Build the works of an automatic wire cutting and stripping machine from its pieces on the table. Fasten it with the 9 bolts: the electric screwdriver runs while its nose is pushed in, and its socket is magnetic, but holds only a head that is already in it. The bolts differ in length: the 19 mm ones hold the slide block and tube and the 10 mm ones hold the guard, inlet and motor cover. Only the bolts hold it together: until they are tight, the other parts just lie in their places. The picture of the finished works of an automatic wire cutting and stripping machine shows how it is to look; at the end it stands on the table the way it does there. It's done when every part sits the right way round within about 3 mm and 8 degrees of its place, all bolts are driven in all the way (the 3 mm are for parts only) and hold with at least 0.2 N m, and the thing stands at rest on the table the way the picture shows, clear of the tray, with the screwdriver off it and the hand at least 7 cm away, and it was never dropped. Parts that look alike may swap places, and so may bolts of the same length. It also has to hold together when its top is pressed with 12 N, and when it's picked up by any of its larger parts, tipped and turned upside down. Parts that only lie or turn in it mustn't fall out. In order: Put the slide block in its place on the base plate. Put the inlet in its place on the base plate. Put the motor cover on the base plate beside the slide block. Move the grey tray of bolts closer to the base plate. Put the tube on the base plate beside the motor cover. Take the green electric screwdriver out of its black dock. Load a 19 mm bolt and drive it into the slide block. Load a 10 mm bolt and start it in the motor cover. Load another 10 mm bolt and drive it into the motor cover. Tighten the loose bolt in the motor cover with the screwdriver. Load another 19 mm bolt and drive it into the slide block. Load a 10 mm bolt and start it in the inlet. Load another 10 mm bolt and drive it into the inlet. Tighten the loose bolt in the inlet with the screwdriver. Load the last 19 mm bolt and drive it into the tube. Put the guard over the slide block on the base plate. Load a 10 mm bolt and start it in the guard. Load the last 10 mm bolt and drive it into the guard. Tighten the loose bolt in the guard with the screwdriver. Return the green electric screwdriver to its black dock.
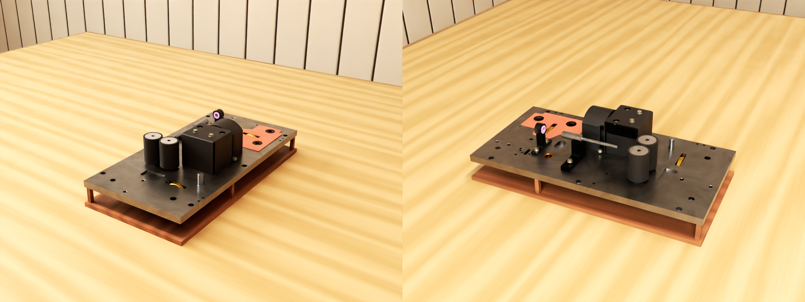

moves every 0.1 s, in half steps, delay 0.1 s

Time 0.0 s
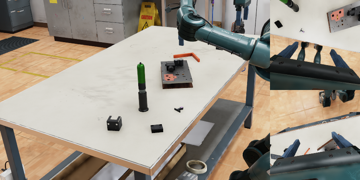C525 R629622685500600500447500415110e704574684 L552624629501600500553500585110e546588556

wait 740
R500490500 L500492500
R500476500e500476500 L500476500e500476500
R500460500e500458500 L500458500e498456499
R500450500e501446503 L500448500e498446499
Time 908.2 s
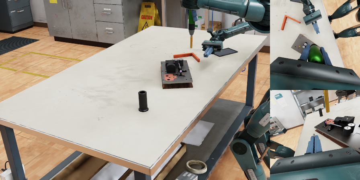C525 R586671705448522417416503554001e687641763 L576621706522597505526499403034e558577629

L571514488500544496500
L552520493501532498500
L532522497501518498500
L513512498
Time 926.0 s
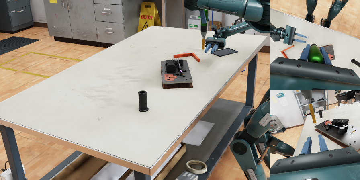C525 R597668722448521417415500553029e697635767 L585622704520597491466498406034e561578637

R555486585 L465488505501442505500
R554486584500500500505e538462517 L460490505501442505500
R556488580 L457492507502442504500
R558490577500500500507 L452494507503442502500
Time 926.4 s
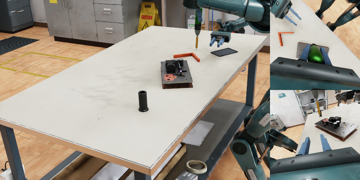C525 R609665740448522417415500553040e706627770 L576620706519598501510499401034e559576632

R559492575 L449498508503444502500
R561492574499500502508 L444500509503444499500
R561492570 L437502510504442498500
R561492563 L430506510502444497500
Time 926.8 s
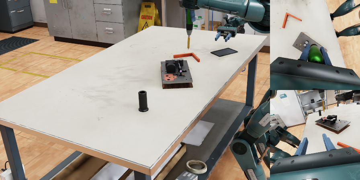C525 R621663754447521418416499554050e713621771 L565621708518598510547501412034e558577628

R556494543 L430512510502452497500
R547496527 L433516512502458497500
R526498510 L432520510504464498500
L432522507502470497500
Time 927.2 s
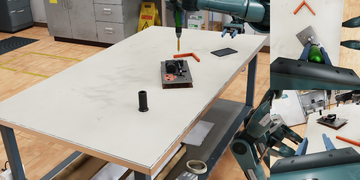C525 R631662761448521417416499553050e717617772 L550625710516597518573500432034e557579628

L434528506502478497500
L444530509501484498500
L464530507500490500500
L484528504
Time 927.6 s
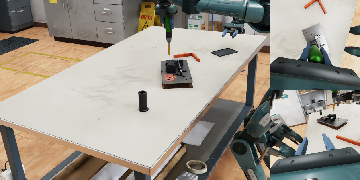C525 R630663761448521417415499553050e717617771 L538632712516597520581499442034e558583631

L495518501
hold
hold
hold
hold
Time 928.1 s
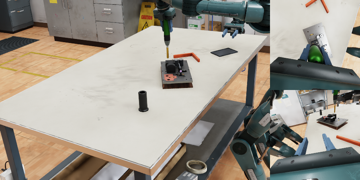C525 R630662761448521417415499553050e717617771 L537634712516597520581499442034e558585632

hold
hold
hold
hold
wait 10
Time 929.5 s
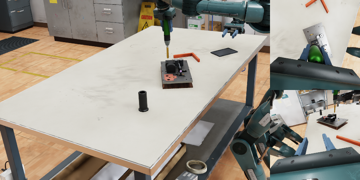C525 R630663761448521417415499553050e717617771 L537634712516597520581499442034e558585632

hold
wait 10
L501498498
L501504498
L499508497
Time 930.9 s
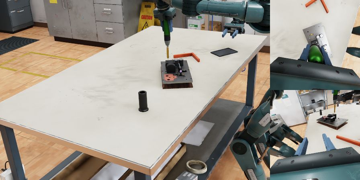C525 R630662761448521417415499553050e717617771 L537635712516597520581499442034e558585631

L499510497
L498506499
L500502500
hold
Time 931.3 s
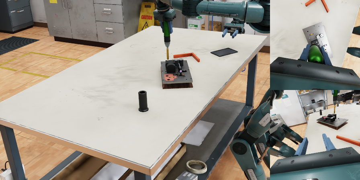C525 R631662761448521417415499553050e717617771 L537636712515597520581499442034e558585631

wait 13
L500500500
L500496500
L499494502503500499500
hold
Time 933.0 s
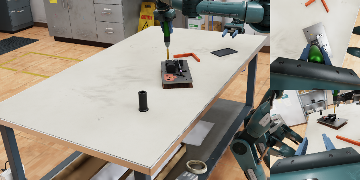C525 R630663761448521417415499553050e717617771 L537636712516597520581499442034e558585631

L500496500500500500500
L500500500
L499502502
hold
